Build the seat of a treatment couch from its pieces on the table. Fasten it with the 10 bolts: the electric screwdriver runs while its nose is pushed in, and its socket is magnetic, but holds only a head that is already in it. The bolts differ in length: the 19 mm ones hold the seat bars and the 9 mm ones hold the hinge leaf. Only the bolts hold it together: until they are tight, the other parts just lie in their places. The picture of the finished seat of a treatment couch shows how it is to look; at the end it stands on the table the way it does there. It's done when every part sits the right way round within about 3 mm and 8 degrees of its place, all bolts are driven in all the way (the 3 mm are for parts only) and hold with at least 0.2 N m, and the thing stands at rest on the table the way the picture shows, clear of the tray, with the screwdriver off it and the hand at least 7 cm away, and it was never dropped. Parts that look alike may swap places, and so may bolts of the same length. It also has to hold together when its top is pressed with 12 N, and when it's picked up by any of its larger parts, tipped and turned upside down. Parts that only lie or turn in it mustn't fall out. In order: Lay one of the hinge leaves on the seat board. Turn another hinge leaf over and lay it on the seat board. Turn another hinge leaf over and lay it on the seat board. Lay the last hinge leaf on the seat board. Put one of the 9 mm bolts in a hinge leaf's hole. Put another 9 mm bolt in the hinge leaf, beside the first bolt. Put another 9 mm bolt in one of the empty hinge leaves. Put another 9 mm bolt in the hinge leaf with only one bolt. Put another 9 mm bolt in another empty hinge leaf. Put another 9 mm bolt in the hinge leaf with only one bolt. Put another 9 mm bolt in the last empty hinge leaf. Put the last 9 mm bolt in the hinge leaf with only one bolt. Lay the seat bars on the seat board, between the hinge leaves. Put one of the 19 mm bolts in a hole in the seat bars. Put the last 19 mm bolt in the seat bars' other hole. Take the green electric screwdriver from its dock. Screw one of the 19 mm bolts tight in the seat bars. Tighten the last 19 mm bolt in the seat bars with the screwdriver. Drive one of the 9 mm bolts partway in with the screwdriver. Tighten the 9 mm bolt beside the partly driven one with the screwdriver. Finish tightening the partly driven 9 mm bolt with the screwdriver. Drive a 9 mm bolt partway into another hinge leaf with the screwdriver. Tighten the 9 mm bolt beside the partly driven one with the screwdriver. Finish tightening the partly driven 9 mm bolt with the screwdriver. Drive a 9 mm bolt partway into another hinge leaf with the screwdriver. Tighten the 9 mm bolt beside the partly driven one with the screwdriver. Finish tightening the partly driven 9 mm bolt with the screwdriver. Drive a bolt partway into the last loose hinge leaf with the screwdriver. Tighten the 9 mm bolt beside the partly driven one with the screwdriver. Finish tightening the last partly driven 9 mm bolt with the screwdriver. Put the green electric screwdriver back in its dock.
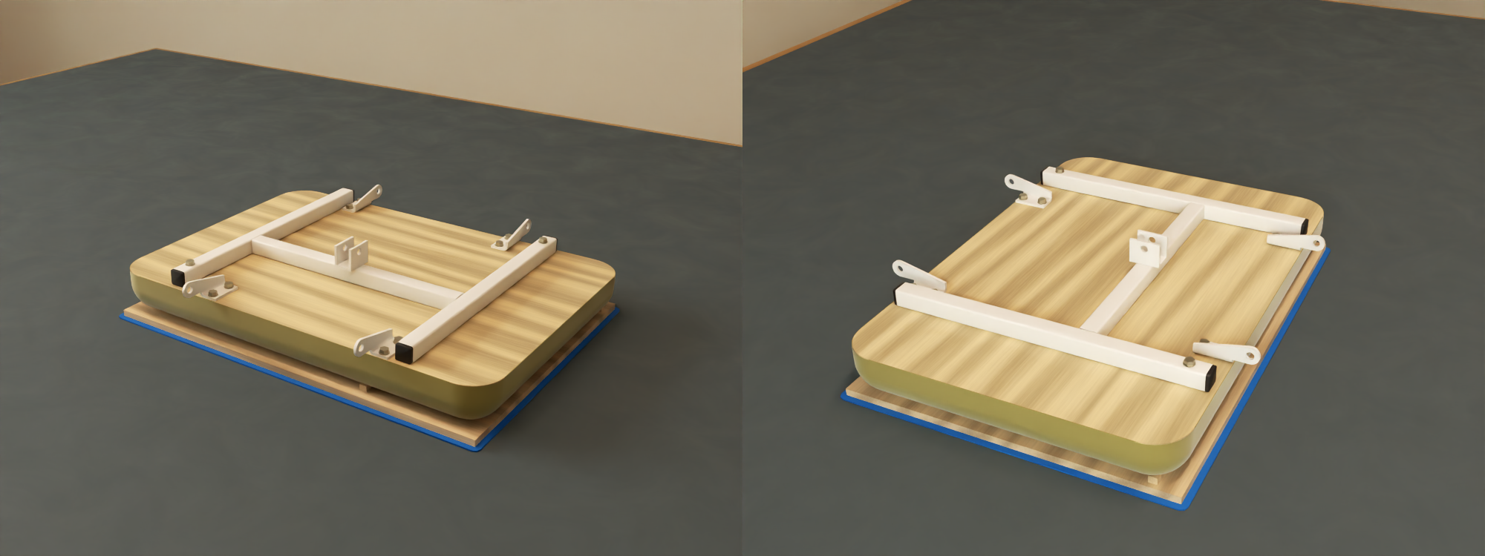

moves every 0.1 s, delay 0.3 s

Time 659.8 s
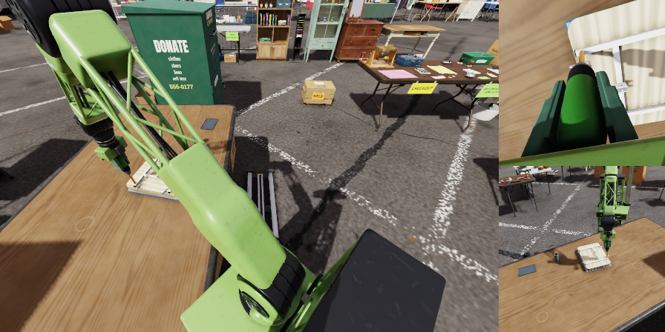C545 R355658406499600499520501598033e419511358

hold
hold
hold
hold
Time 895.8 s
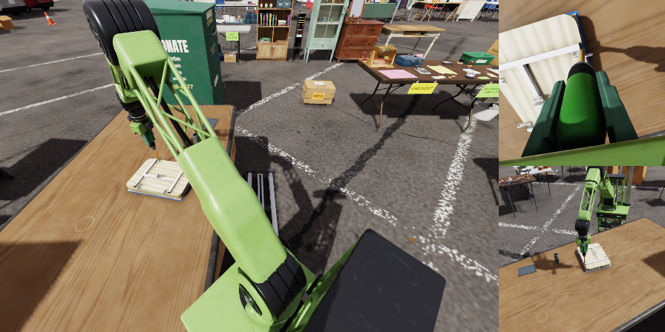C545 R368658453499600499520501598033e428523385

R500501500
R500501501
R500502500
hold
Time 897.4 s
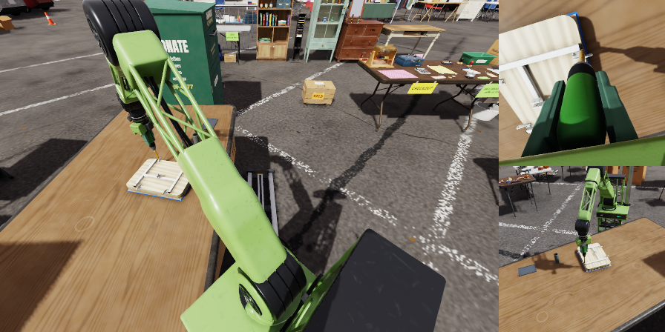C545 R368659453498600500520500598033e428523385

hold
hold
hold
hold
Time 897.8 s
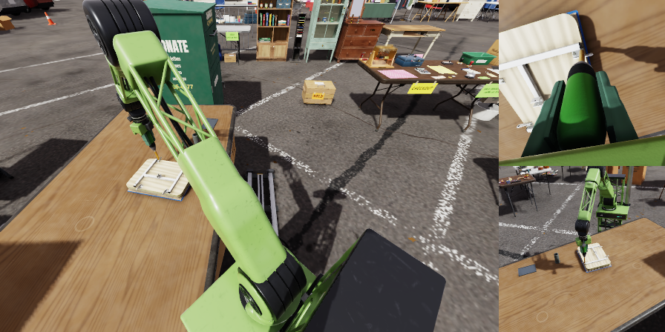C545 R368659453499600499520501598033e428523385

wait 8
R500502500
R500503500
R500504500
hold
hold
hold
hold
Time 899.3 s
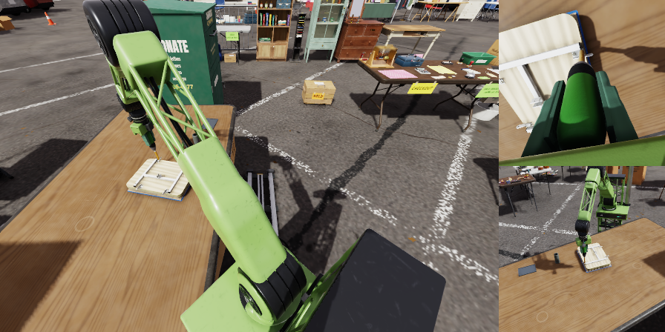C545 R368660453499600499520501598033e428523385

hold
hold
R500501500
hold
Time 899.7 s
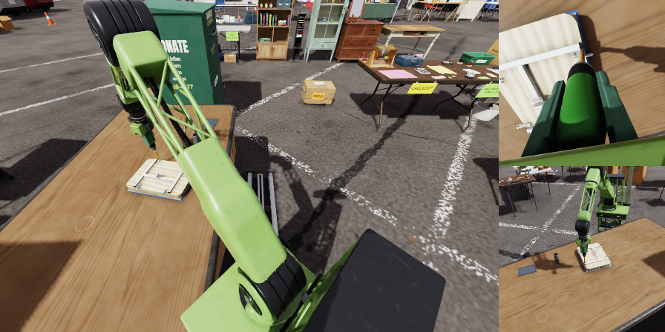C545 R368660453499600499520501598033e428523385

R500500500
hold
hold
hold
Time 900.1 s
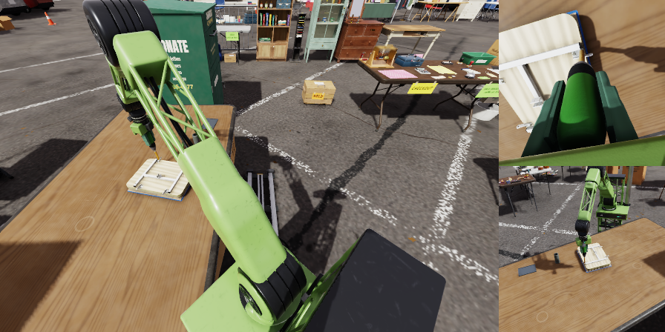C545 R368659453499600499520501598033e428523385

hold
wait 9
R500500500
R500499500
R500498500
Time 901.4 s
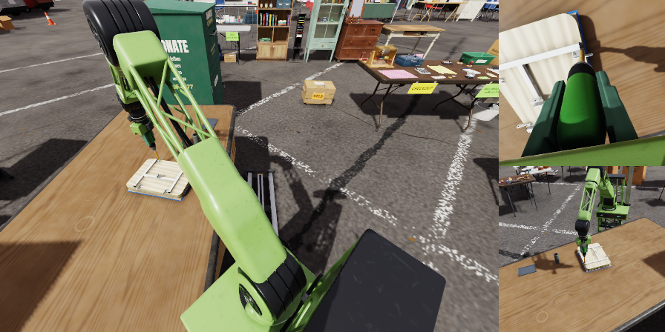C545 R368659453499600499520501598033e428523385

hold
R500498499
hold
R500499500
R500500500
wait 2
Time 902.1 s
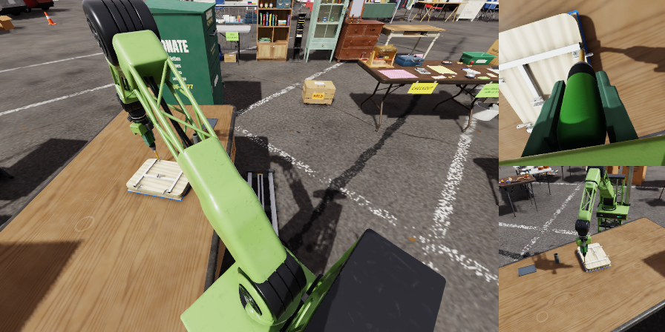C545 R368659452499600499520501598033e428523384

hold
hold
hold
hold
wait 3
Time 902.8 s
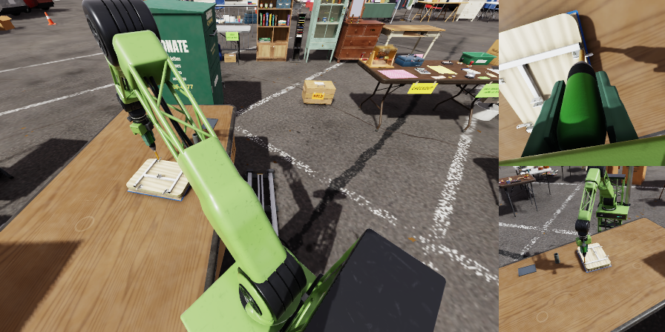C545 R368659452499600500520501598033e428523385

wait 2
R500499500
R500498500
hold
R499498500
R499499500
hold
R500500499
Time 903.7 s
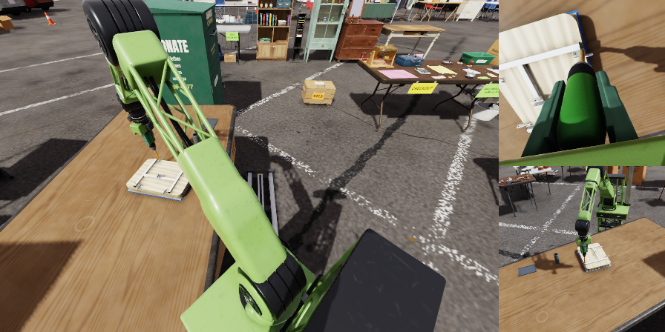C545 R368659452499600499520501598033e428523385

hold
hold
hold
hold
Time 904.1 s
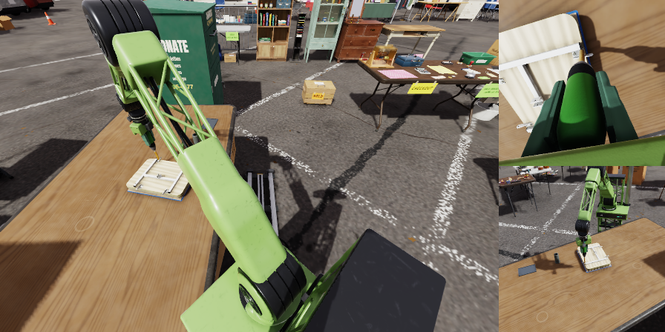C545 R368659452499600500520501598033e428523384

hold
hold
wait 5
R500499500
R500498500
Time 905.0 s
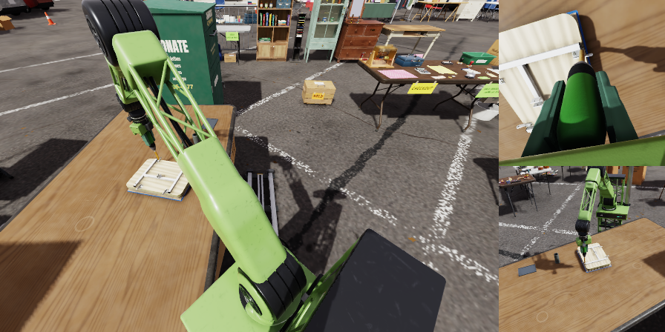C545 R368659452499600500520500598033e428523384

R500498499
hold
R500499499
hold
R500500499
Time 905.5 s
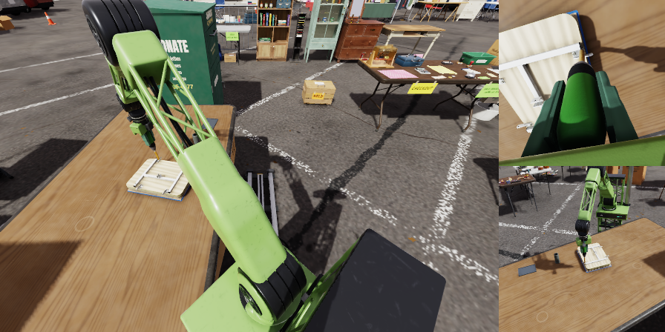C545 R368659452499600500520500598033e428523384

hold
R500501500
hold
hold
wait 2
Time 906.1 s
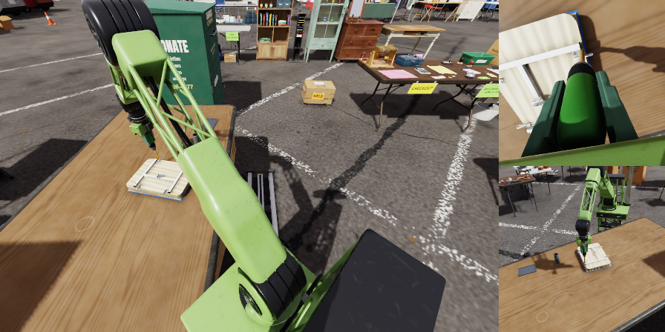C545 R368659452499600500520500598033e428523384

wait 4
R500500499
R500499500
R499498500
R499498501
hold
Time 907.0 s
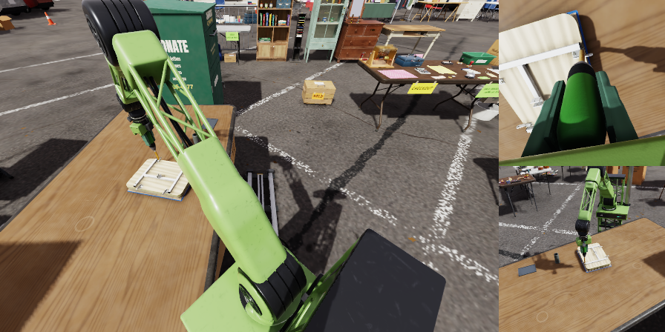C545 R368659452499600500520500598033e428523384

R500499500
R500500500
hold
R499501500
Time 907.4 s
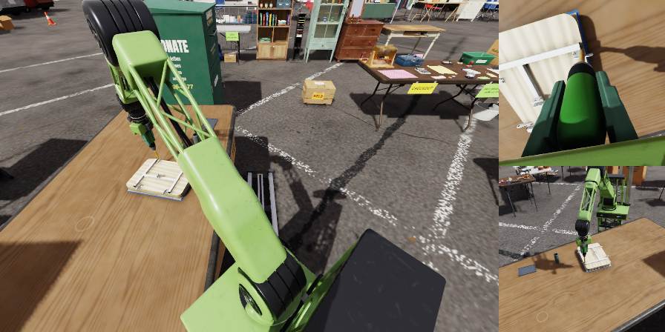C545 R368659452499600499520501598033e428523385

hold
hold
hold
hold
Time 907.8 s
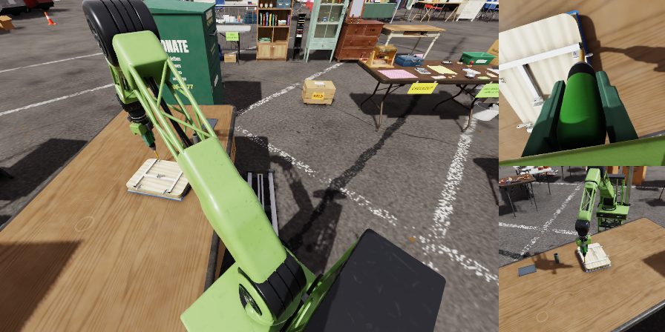C545 R368659453499600499520501598033e427523385

hold
hold
hold
hold
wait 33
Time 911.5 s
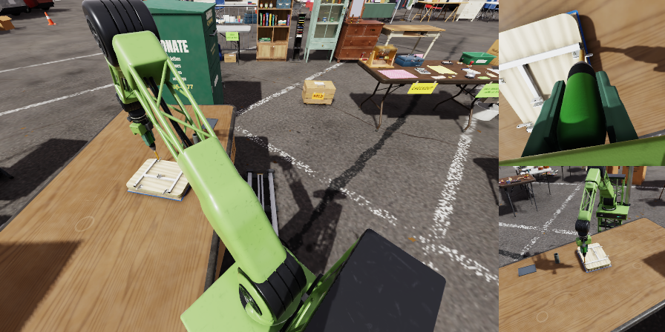C545 R368659453499600499520501598033e427523385

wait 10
R500502500
hold
R500503500
R500504500
R500504500
R500504500
